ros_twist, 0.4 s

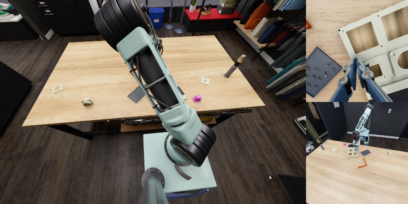R 513 72 830, 0 0 -100, 23 -97 0, 5. Base. Camera -14 129 1428, 50 -5 -87, -9 -100 0

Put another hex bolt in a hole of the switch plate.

twist: {linear: {x: 0.001, y: -0.009, z: 0.001}, angular: {x: -0.01, y: 0.00, z: -0.95}}
gripper: {position: 0.000}
cmd_vel: {linear: {x: 0.000, y: 0.000}, angular: {z: 0.000}}
